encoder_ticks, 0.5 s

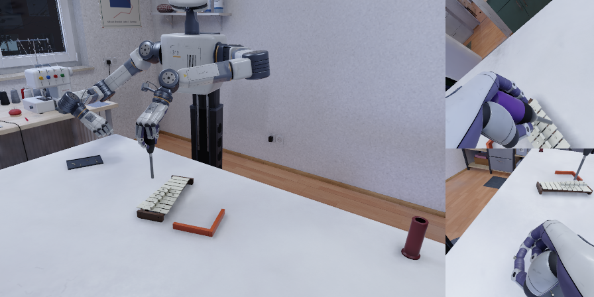R joints 18 51 -20 96 101 -94 -40, 387 -273 111, -51 16 -85, 31 95 0, 0, tips 18 40 106, 19 52 108, 7 45 63, -10 43 56, -22 42 51. L joints 92 35 -100 92 62 -58 54, 648 119 219, -1 2 -100, -98 21 1, 27, tips 15 -23 124, 24 -65 125, 7 -65 125, -10 -44 56, -22 -42 51. Torso joints 713. Base. Camera 1510 714 617, -87 -33 -38, -36 93 1
2248,2630,1823,3136,3198,981,1593,0,18,40,106,19,52,108,7,45,63,-10,43,56,-22,42,51,3097,2450,915,3095,2751,1389,2667,27,15,-23,124,24,-65,125,7,-65,125,-10,-44,56,-22,-42,51,713,0,0,2048

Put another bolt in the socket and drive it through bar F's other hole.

2167,2642,1863,3273,3314,1074,1879,0,21,58,94,23,35,95,7,45,62,-10,43,55,-21,41,51,3144,2460,924,3176,2822,1397,2578,12,17,-58,111,21,-50,120,6,-52,120,-10,-44,56,-21,-42,51,714,0,0,2048
